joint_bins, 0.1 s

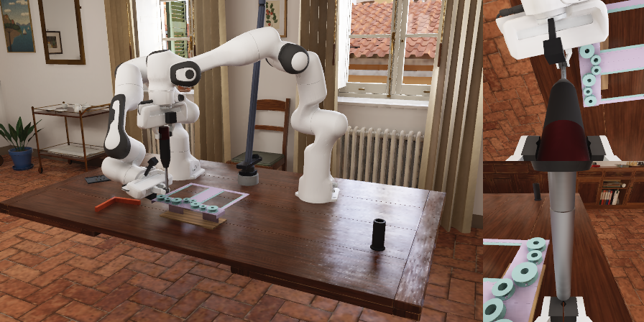R joints -8 36 25 117 89 60 30, 589 -42 140, 0 98 -21, 100 0 0, 1. L joints 17 20 23 91 -8 71 -61, 589 -30 352, 0 0 -100, -98 21 0, 37. Camera 1797 916 669, -85 -45 -27, -46 89 -1

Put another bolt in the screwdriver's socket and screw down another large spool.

128 128 128 128 128 128 128 0 126 128 130 128 128 128 113 87
